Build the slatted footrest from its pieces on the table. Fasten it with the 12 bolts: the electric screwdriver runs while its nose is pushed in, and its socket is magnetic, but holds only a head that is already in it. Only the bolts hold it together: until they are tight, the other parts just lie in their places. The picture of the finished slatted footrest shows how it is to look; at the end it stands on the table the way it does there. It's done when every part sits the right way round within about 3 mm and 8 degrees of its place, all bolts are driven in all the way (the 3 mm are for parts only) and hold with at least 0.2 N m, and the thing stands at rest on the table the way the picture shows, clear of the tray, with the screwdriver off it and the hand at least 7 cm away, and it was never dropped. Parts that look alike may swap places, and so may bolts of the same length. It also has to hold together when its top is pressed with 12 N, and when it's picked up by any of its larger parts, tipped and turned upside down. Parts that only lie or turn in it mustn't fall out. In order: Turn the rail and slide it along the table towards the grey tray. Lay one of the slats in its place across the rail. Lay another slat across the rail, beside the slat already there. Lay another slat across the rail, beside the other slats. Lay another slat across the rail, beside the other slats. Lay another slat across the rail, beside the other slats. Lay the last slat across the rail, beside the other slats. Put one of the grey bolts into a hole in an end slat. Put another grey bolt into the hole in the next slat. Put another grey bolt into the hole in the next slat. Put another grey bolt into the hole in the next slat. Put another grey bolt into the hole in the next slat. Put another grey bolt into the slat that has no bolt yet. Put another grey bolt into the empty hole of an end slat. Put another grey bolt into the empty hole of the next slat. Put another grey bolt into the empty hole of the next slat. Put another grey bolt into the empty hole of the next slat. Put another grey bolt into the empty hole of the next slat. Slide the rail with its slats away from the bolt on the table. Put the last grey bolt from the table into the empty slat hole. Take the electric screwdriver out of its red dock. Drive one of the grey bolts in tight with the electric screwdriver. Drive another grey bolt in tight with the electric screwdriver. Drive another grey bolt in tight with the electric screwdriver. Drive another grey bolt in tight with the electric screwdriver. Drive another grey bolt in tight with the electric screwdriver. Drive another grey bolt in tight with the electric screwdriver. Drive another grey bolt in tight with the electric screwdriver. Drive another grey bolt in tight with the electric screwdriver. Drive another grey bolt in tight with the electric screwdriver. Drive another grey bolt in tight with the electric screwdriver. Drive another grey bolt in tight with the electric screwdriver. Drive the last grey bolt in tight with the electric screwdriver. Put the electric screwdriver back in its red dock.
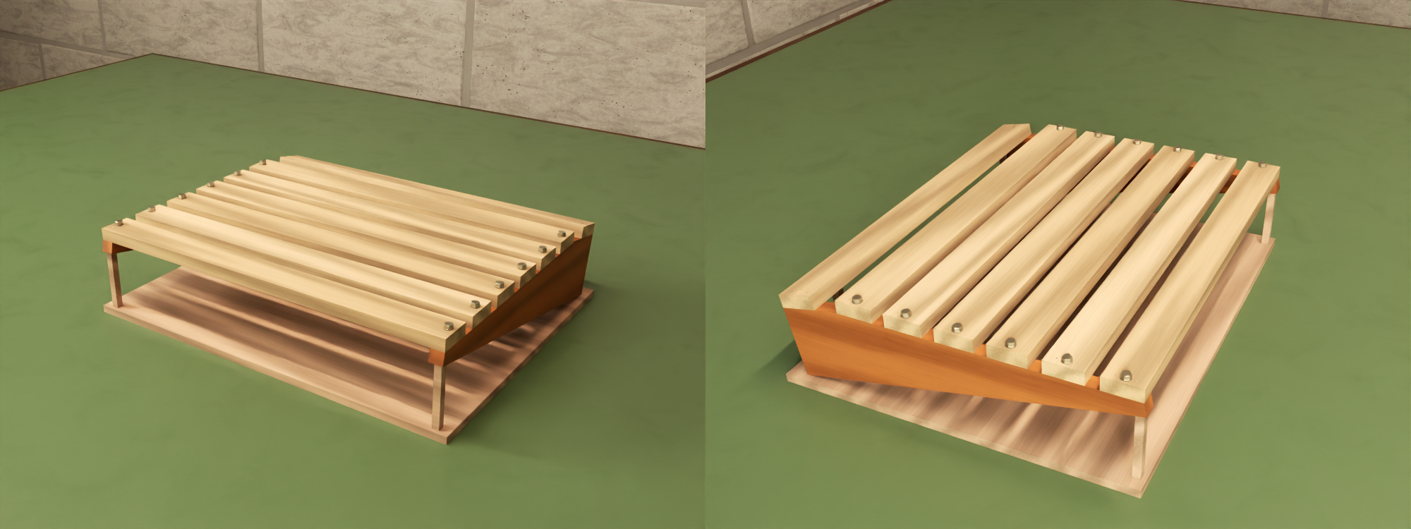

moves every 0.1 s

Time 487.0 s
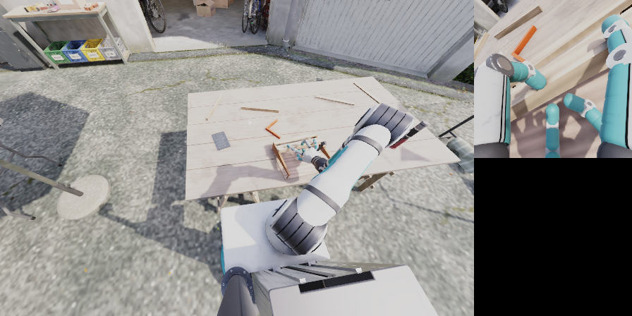C558 R603707393479544588510590458033t500473632i590470645m514518632r486519632l411470645e598581321 E492558

R500498494490500498500t500497499i510498495m503505500r497504500l490498495
R499495497490500498500t500495499i519496488m503505500r498504500l487498493
R498495502490500498500t500494500i517496488r498504500l482496487
R498497506491500498500t500498501i513496490l487496490
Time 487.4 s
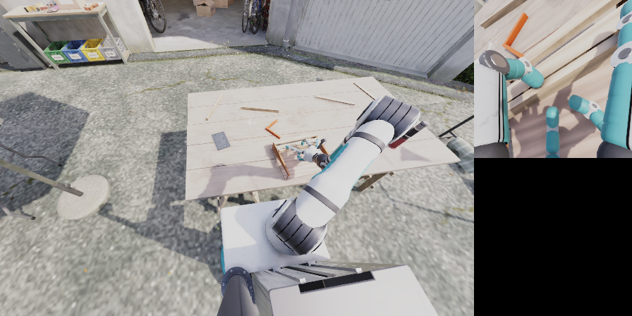C558 R602707393481556581512583445045t500468631i608465634m518524632r483523632l396466637e594574320 E492558

R498501505492500497500t500501501i505498495
R499504502493500498500
R500503497494500498500
R502501493495500498500t500501500l500500499
